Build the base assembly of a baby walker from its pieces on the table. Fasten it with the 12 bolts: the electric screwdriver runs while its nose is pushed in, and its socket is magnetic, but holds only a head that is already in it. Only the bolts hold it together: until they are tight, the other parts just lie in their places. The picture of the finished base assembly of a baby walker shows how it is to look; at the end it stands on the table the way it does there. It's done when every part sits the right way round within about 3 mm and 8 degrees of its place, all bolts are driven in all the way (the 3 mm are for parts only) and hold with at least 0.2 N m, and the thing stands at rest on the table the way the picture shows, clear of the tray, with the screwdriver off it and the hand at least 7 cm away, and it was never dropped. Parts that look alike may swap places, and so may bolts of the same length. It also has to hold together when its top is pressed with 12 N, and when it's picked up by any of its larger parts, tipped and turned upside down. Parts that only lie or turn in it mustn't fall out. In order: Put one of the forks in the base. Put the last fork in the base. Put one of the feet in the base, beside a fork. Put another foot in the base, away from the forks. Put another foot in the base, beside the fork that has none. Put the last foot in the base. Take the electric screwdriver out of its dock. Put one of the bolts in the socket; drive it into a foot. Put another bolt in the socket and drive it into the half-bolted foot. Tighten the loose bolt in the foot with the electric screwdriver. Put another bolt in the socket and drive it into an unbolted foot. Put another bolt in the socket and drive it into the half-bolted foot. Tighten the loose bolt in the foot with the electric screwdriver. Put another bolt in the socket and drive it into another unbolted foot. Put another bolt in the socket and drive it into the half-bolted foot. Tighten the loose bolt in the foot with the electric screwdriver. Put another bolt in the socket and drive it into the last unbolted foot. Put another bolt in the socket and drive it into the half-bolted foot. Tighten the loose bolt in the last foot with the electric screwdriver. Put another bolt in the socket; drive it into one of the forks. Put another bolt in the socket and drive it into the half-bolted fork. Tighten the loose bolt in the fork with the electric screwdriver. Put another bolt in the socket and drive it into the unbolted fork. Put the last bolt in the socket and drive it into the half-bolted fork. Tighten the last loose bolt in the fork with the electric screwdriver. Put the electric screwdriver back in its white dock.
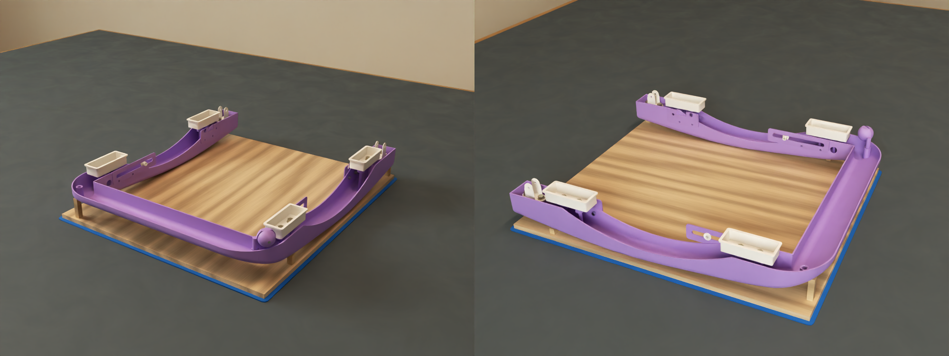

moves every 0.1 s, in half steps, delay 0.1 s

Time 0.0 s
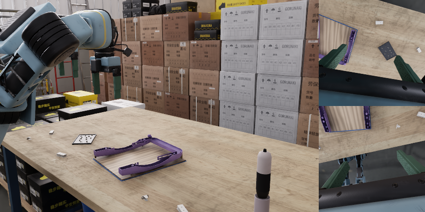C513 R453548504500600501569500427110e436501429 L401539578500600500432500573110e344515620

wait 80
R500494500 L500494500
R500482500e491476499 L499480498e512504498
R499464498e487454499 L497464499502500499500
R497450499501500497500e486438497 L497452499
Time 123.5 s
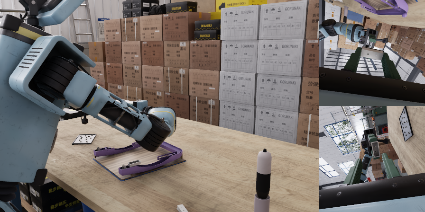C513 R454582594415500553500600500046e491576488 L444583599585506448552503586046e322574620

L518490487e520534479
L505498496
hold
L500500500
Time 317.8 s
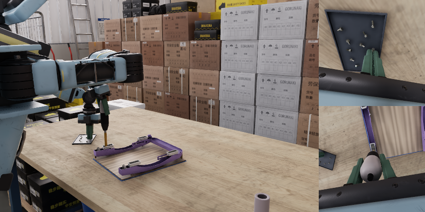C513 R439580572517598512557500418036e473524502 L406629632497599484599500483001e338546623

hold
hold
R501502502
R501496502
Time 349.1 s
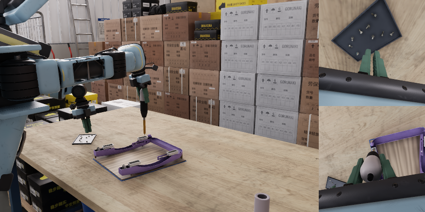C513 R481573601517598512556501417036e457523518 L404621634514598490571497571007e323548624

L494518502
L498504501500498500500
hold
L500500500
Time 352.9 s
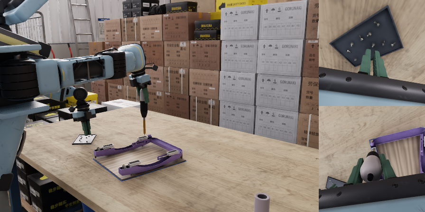C513 R480574600517598512556501417036e458523517 L403624635512599488570500571007e324550624

R497516497 L497514499500518500500
R500510500 L497514499500512500500
R500506500 L497514499
R500502500 L498510501
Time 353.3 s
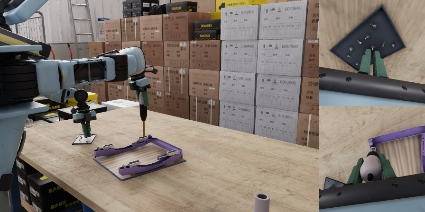C513 R480578600517598512556501417036e459525517 L402627634511599487577500563007e325551623

L498508501
hold
hold
L500502500500502500492
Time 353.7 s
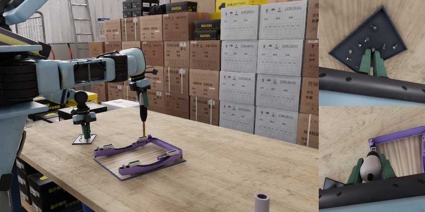C513 R480578600517598512556501417036e459525517 L402629635511599487577500563007e325552623

hold
L500502500500500500500
hold
hold
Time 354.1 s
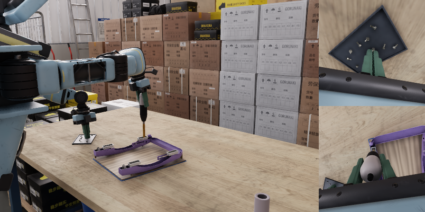C513 R480578600517598512556501417036e459525517 L402629635511599487578500563001e325552623

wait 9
R500500500
R500502500
R500504500
R498502501
R496500501
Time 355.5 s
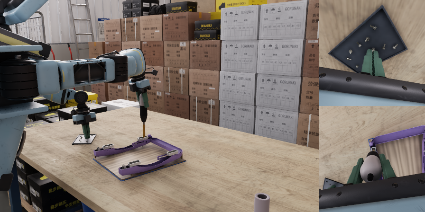C513 R480579600517598512556501417036e459526517 L402629635511599487578500563001e325552623

hold
R500500496e505492496
R501500497
R501500504
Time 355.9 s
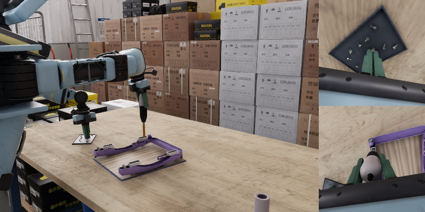C513 R480579599517598513556501417036e459525516 L402629635511599487578500563001e325551623

hold
R498500501
hold
hold
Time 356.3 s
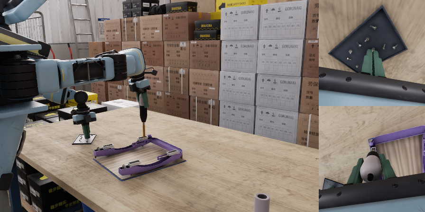C513 R480579600518598512556500417036e458525517 L402629635511599487578500563001e325551623

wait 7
R498500501
hold
hold
R498500501
R500500500
R506500498
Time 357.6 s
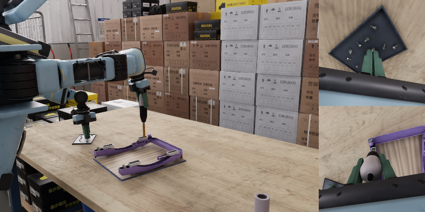C513 R480579600518598512556500417036e458525517 L402629635511599487578500563001e325551623

R504500500
R501500504
R497500503
R497500497
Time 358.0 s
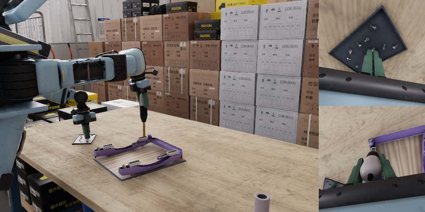C513 R480579600517598512556500417036e458525517 L402629635511599487578500563001e325551623

R501500497
R505500502
R501500504
R498500501
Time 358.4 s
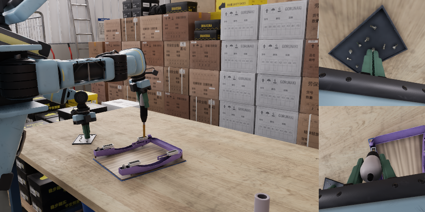C513 R480579600517598512556501417036e458525517 L402629635511599487578500563001e325551623

R497500499
hold
hold
hold
hold
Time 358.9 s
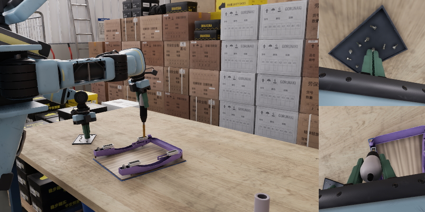C513 R480579600517598512556501417036e459525517 L402629635511599487578500563001e325551623

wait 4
R499500503
hold
R497500503
hold
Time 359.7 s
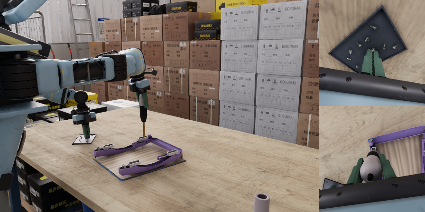C513 R480579600518598512556500417036e458525517 L402629635511599487578500563001e325551623

R499500498
R504500494
R506500498
R502500506
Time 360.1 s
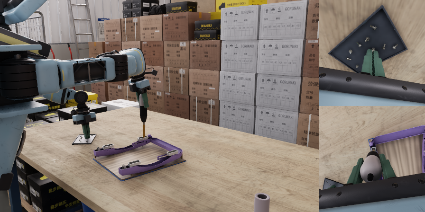C513 R480579599517598513556501417036e459525516 L402629635511599487578500563001e325551623

R498500505
R495500498
R499500496
R506500500
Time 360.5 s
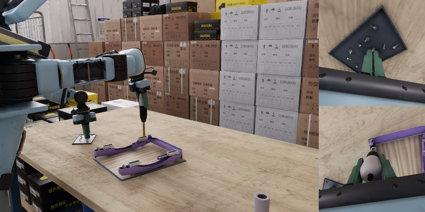C513 R480579600518598513556501417036e459525516 L402629635511599487578500563001e325551623

R503500503
R495500504
R496500500
R502500495
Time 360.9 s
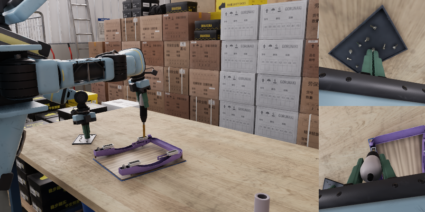C513 R480579600518598512556500417036e458525517 L402629635511599487578500563001e325551623

R505500496
R503500501
R499500503
hold
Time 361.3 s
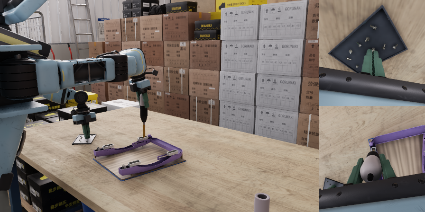C513 R480579600517598512556501417036e458525517 L402629635511599487578500563001e325551623

hold
hold
hold
hold
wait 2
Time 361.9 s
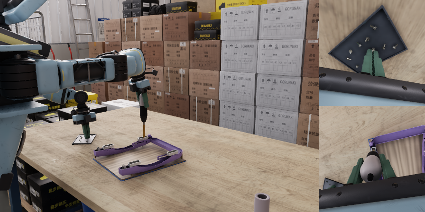C513 R480579600517598512556501417036e458525517 L402629635511599487578500563001e325551623

hold
R501502502
hold
R500506500
R499508498
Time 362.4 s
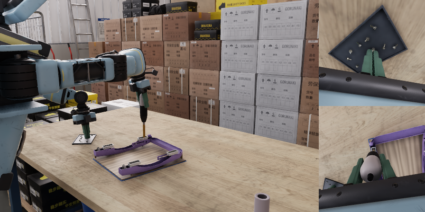C513 R480579600517598512556501417036e458525517 L402629635511599487578500563001e325551623

R500508500
R500510500
hold
R502508499
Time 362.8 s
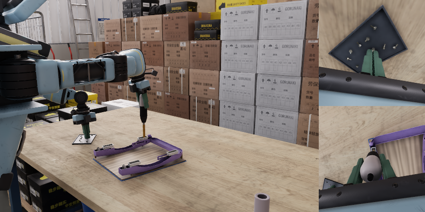C513 R480580600517598513556501417036e459526516 L402629635511599487578500563001e325551623

hold
hold
hold
R501508502
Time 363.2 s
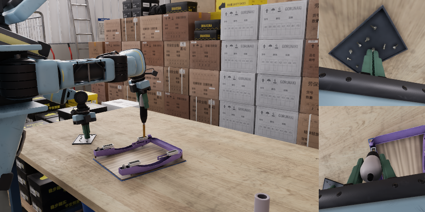C513 R480580600517598513556501417036e459526516 L402629635511599487578500563001e325551623

hold
hold
hold
R500506500
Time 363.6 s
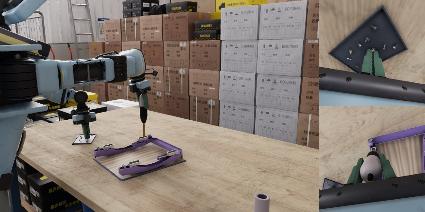C513 R480580600517598512556501417036e458526517 L402629634511599487578500563001e325551623

R500502500
R500498500
R500498500
R500498500
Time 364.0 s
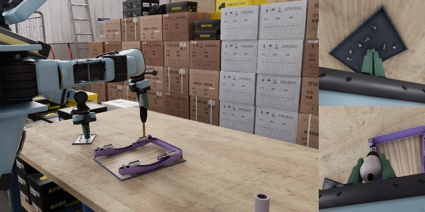C513 R480579600517598513556501417036e459525517 L402629634511599487578500563001e325551623

hold
hold
hold
hold
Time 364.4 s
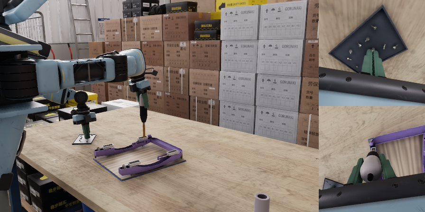C513 R480579600517598513556501417036e459525516 L402629634511599487578500563001e325551623

hold
hold
hold
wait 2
R500494500 L504490499501502497500
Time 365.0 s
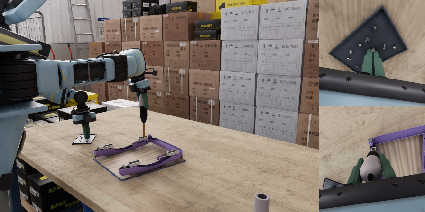C513 R480579600517598513556501417036e459525517 L402629634511599487578500563001e325551623

R500486500 L506468493504508494500
R497470499500498500500 L514456486510520488500
R490450497500494500500 L523464476517534476500
R468446495500486500500 L531478469520542469500
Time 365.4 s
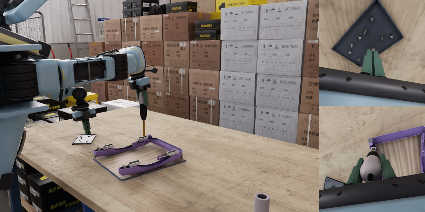C513 R479573599517598513558501418036e459523516 L405621632519598492586487550001e321549624

R435448493500472500500e522466479 L532482466524544467500
R414450492500462500500 L531482464526546467500
R407450493498460501500 L531482464526546468500
R408450495498458501500 L533482464529544470500e484500502
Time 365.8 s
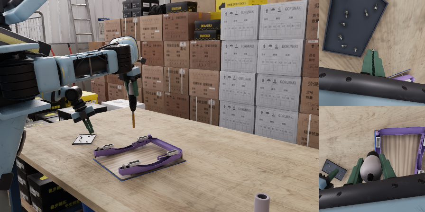C513 R463562598514598516576500435036e463516512 L412617624541591501590460514001e315549623

R408448495500458500500e499472498 L534482461532542471500
R415452492500462500500 L532482462534540472500
R424456493501466502500 L533478464537538473500
R442476494501474502500 L531478464539538474500
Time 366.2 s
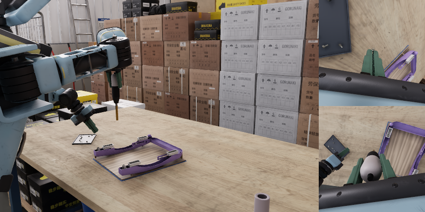C513 R445552596508598520592500460036e462511512 L420613616560580508578444474001e313551624

R466502496500486500500 L531482463541536473500
R485512499500494500500 L531480463544532475500
L529480465546530476500
L530478467549528477500
